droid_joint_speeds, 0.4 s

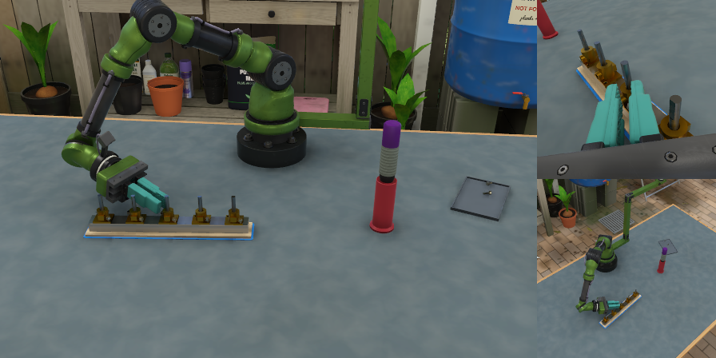R joints 50 56 -9 95 23 117 -16, 343 -184 55, 43 86 -26, 90 -44 0, 12. Camera 1293 145 668, -86 -10 -50, -11 99 -1

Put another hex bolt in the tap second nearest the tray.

[0.14, -0.20, 0.02, -0.01, -0.24, 0.20, 0.03, 0.87]
